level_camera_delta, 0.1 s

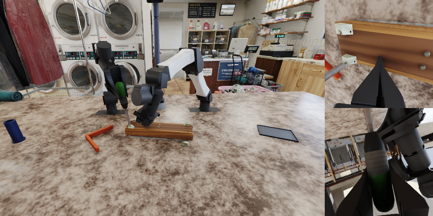R -167 199 570, 54 42 -73, 83 -11 55, 33. L -80 345 589, -38 92 9, 86 39 -32, 0. Camera 1167, 0 41 91, 100 1 0

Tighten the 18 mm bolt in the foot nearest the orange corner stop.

R502500504497500502490 L500500500
